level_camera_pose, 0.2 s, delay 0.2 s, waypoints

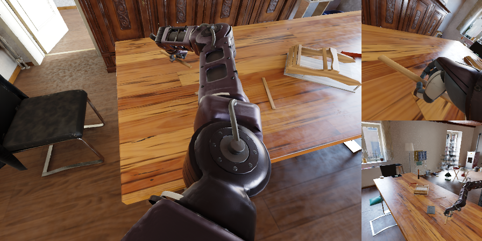R -24 447 709, -13 97 22, 68 -7 73, 4, tips 16 26 90, 16 49 91, 6 38 53, -9 36 47, -18 35 43. Base. Head -64 53. Camera 521, 0 80 60, 100 0 0
R494612427487597522568493573004t500500500i500500500m500500500r500500500l500500500 B500500500 E500500

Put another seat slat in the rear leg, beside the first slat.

R494599427487597522568493573000t501507497i501494497 E502500
